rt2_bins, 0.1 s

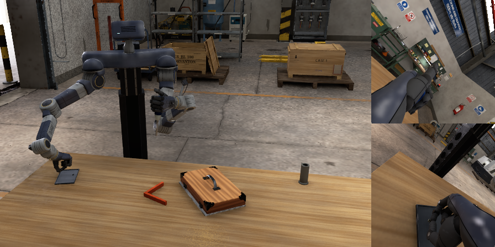R 424 -383 26, -7 5 -100, -81 58 8, 0, tips 18 39 106, 20 52 108, 7 45 63, -10 43 56, -22 42 51. L 539 56 430, -17 -97 17, -98 15 -11, 0, tips 64 -96 80, 22 -35 71, 5 -34 72, -11 -32 71, -29 -45 76. Base. Camera 2255 -41 946, -92 15 -35, 17 99 -1

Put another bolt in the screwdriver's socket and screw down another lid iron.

0 128 128 129 128 128 128 255 128 128 128 128 128 128 128 128 128 128 128 128 128 128 128 128 128 128 128 128 128 255 128 128 128 128 128 128 128 128 128 128 128 128 128 128 128 128 128 128
